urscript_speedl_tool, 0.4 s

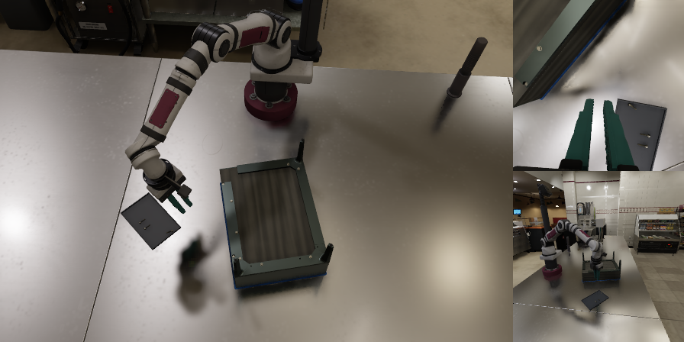R -186 1013 545, 23 97 1, -67 17 -72, 13. Camera 1108, 0 84 54, 100 0 0

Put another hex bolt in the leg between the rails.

speedl(in_tool([-0.075, 0.059, 0.088, -0.31, -0.29, 0.12]), a=5)
rq_move(214)
